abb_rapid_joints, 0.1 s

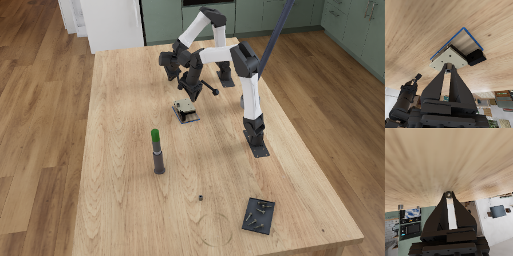R joints 9 6 128 32 133 70, 374 -338 13, 28 -65 -71, 92 39 0, 14. L joints 49 10 101 49 89 0, 294 24 91, 22 -27 -94, 76 65 -1, 14. Camera 510 1535 1064, -11 -79 -60, -99 16 -4
T_ROB_R: MoveAbsJ [8.8,6.3,128.4,31.5,133.0,70.3], vmax, fine, tool0;
T_ROB_R: g_MoveTo 14.4;
T_ROB_L: MoveAbsJ [49.4,10.1,100.5,48.8,89.4,0.4], vmax, fine, tool0;
T_ROB_L: g_MoveTo 14.5;

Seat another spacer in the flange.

T_ROB_R: g_MoveTo 9.5;
T_ROB_L: MoveAbsJ [45.2,14.4,96.5,47.7,86.3,-7.8], vmax, fine, tool0;
T_ROB_L: g_MoveTo 9.7;
